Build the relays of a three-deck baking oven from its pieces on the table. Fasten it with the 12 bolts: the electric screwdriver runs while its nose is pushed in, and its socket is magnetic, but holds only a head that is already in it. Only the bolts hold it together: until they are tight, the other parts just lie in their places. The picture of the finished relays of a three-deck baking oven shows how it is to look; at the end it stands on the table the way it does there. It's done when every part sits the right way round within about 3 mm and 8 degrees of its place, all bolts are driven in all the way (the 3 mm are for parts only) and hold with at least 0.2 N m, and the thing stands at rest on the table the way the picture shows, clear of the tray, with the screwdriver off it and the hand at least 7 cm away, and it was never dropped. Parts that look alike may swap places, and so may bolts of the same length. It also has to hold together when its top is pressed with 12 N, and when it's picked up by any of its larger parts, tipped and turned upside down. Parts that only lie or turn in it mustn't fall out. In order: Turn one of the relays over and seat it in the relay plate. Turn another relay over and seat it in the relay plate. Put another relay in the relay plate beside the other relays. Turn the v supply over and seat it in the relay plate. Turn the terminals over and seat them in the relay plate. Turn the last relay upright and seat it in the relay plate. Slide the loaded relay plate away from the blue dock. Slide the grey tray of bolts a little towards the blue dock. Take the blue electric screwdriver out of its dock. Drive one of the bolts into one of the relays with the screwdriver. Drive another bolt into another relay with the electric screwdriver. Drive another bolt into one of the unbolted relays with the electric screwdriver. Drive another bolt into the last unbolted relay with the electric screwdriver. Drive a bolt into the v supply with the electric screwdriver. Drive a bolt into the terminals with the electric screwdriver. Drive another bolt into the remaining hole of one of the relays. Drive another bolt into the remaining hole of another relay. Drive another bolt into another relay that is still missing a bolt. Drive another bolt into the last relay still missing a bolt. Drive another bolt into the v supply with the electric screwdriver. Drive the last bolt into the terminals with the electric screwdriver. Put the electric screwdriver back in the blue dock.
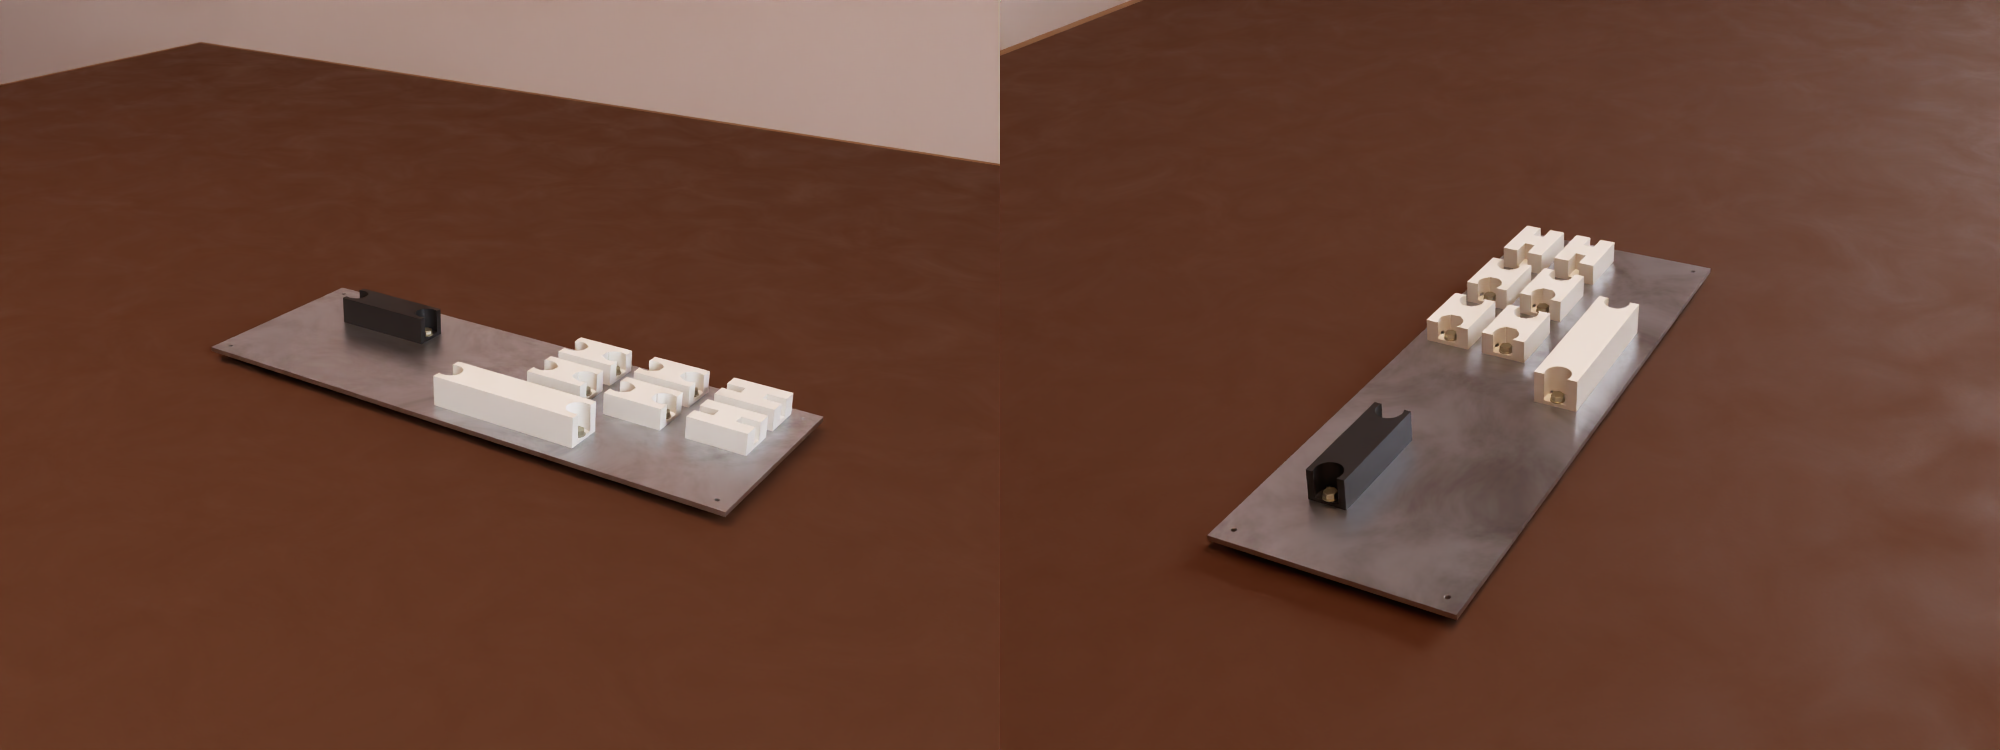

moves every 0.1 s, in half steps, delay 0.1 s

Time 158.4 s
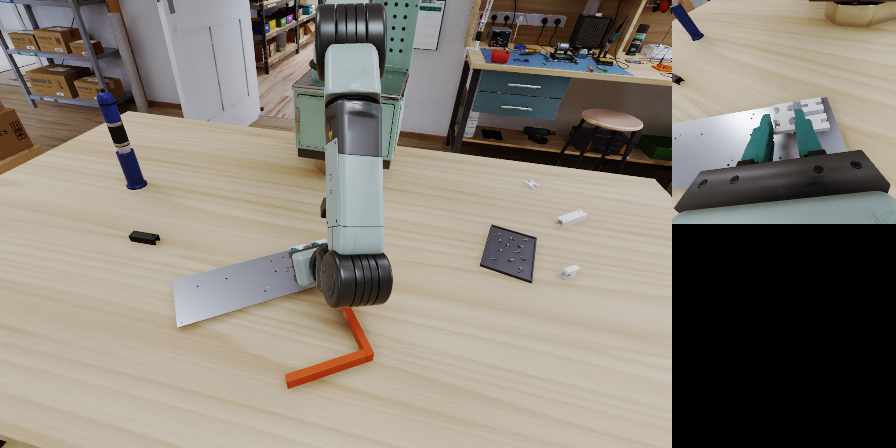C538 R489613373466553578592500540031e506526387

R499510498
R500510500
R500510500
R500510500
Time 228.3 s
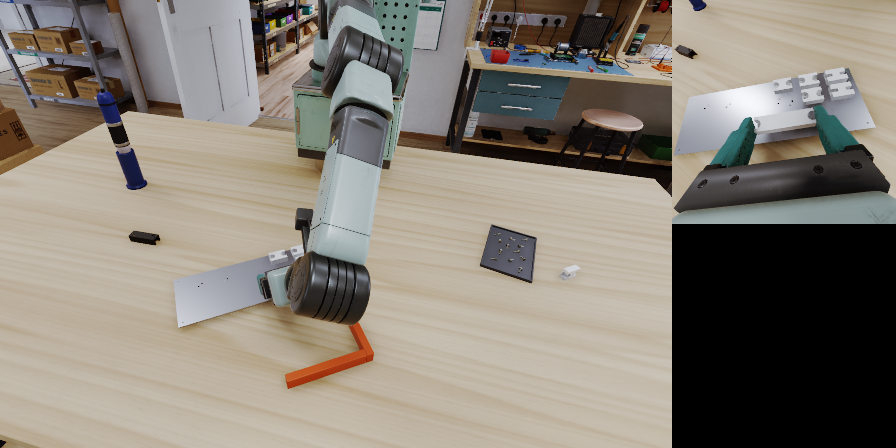C538 R483613358469564570591500541080e511535387

R496508501
R498510501
R501510502
R501510502
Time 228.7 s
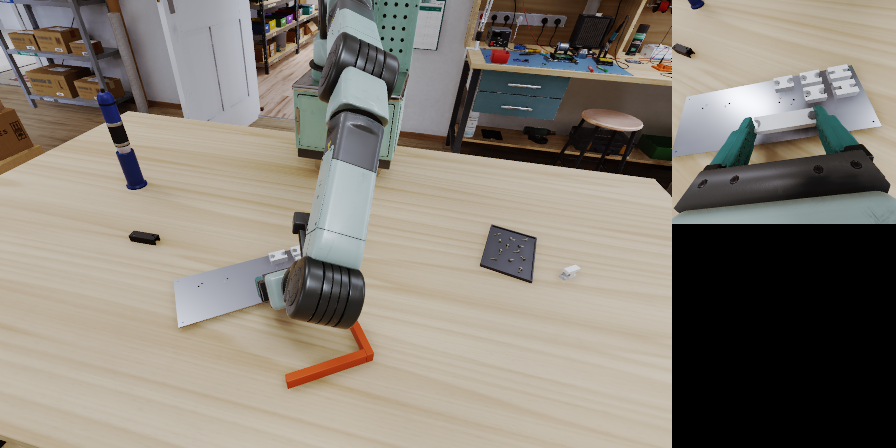C538 R482615358469564570592500540080e510538387

R500508500
R500510500
R498510501
R498510501
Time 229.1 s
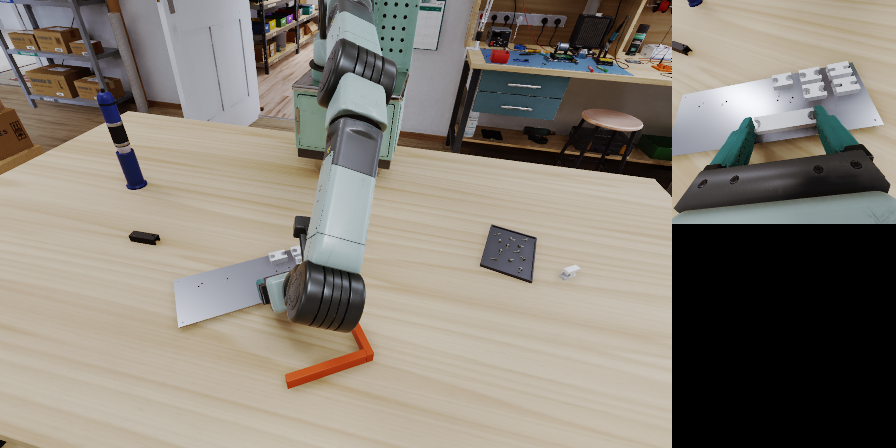C538 R482616358470564571592500540080e509540388

R500500500500500500500
hold
hold
hold
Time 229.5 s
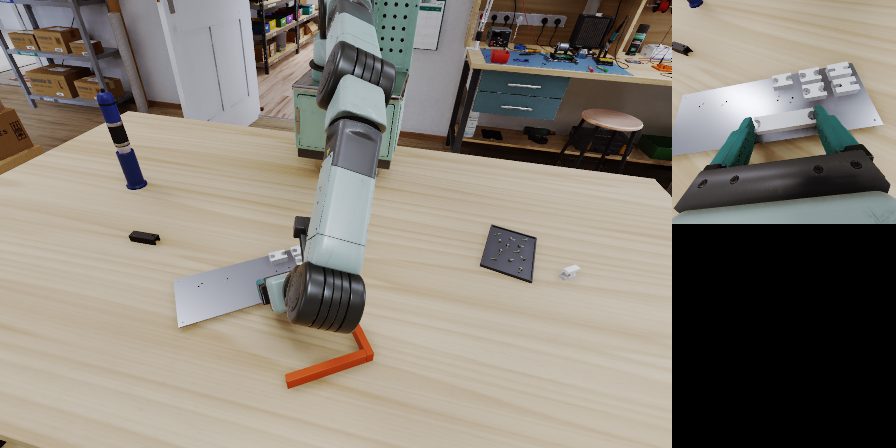C538 R482616358470564571592500540080e509540388

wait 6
R498500501500500500514
R498500501500500500510
hold
hold
hold
hold
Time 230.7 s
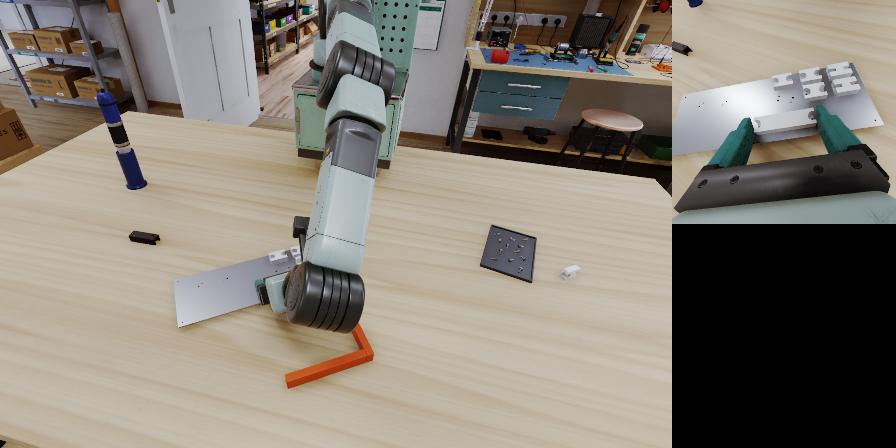C538 R482616358470564571592499540090e509540388

hold
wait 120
R500484500
R500456500500500500503
R493442506496502499500
